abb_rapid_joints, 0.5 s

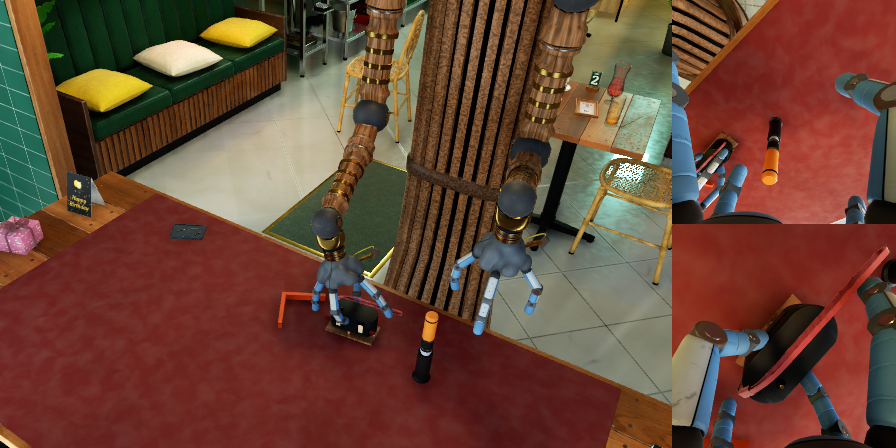R joints 15 1 -28 76 19 -74 2, 514 -64 71, -2 31 -95, 100 10 2, 59, tips 0 -39 178, 116 0 177, 0 41 178, -115 0 177. L joints 19 -6 -10 115 -1 -108 -94, 476 298 277, 0 0 -100, -10 100 0, 160, tips 0 90 179, 144 0 159, 0 -90 179, -146 0 158. Torso joints 702. Base. Camera 1633 504 1267, -71 -40 -58, -51 86 4
T_ROB_R: MoveAbsJ [15.1,1.5,-27.8,75.7,18.9,-74.5,2.2], vmax, fine, tool0;
T_ROB_R: g_MoveTo 59.5;
T_ROB_R: Set_thumb [0.0,-38.6,178.0];
T_ROB_R: Set_index [115.7,-0.1,177.3];
T_ROB_R: Set_middle [0.3,40.5,178.0];
T_ROB_R: Set_ring [-115.4,0.0,177.0];
T_ROB_L: MoveAbsJ [19.1,-6.3,-9.8,114.5,-0.9,-108.2,-94.0], vmax, fine, tool0;
T_ROB_L: g_MoveTo 159.9;
T_ROB_L: Set_thumb [0.0,89.5,179.1];
T_ROB_L: Set_index [144.2,0.4,159.2];
T_ROB_L: Set_middle [0.1,-89.9,179.1];
T_ROB_L: Set_ring [-145.8,0.2,157.7];
Set_torso [702.4];
Set_base [0.0,0.0,0.0];

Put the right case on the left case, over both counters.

T_ROB_R: MoveAbsJ [15.6,-4.9,-26.9,81.6,13.2,-66.8,28.6], vmax, fine, tool0;
T_ROB_R: g_MoveTo 45.0;
T_ROB_R: Set_thumb [0.0,-15.4,167.0];
T_ROB_R: Set_index [115.6,-0.1,177.4];
T_ROB_R: Set_middle [-1.1,6.5,161.0];
T_ROB_R: Set_ring [-115.1,0.0,177.1];
T_ROB_L: g_MoveTo 160.0;
T_ROB_L: Set_thumb [0.0,89.8,179.3];
T_ROB_L: Set_index [146.1,0.4,157.8];
T_ROB_L: Set_middle [0.1,-90.2,179.1];
T_ROB_L: Set_ring [-145.9,0.2,157.6];
Set_base [-0.2,-0.2,0.0];
